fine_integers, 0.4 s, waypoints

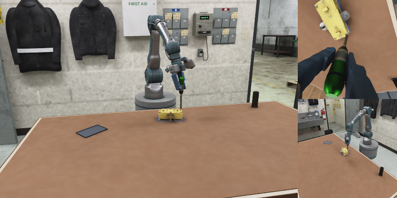R 390 320 192, 11 30 -95, -93 37 0, 30. Base. Camera 1818 651 550, -89 -35 -28, -36 93 -2
38990,32028,19196,-16031,23736,2661,2957,0,0,0

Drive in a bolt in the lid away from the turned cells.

38921,32160,18904,-16019,23729,2655,42,0,-1,0
